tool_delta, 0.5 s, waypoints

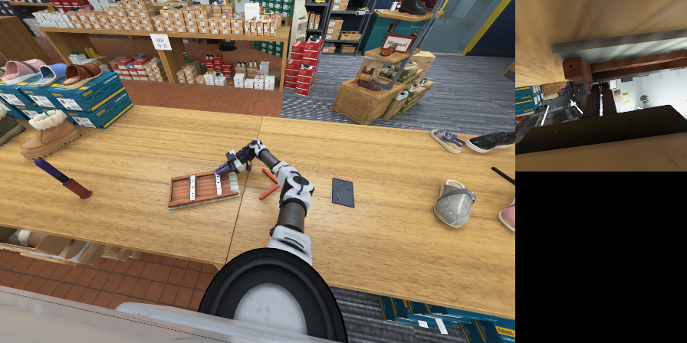R -194 647 544, -86 37 -35, 40 6 -91, 6. Base. Head 9 50. Camera 695, 0 77 64, 100 0 0

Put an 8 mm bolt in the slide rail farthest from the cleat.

R500500502500500500494 B500500500
